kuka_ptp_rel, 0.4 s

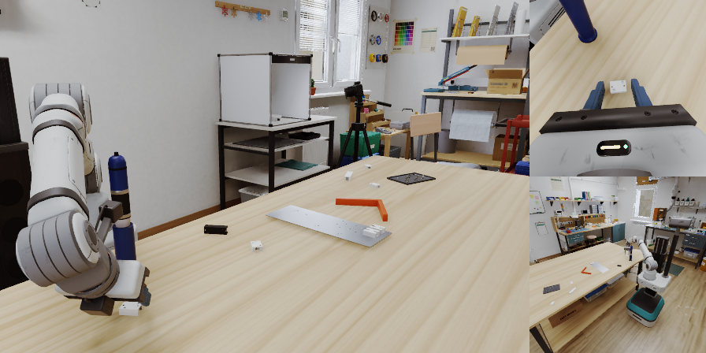R joints 123 55 60 20 105 -154, -182 -511 792, 62 35 -71, 49 -87 0, 48. Torso joints 306. Base. Camera -544 -1025 1147, 80 54 -25, 56 -83 0

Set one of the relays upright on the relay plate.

PTP_REL {A1 -0.10, A2 0.10, A3 0.31, A4 0.03, A5 -0.42, A6 -0.06}
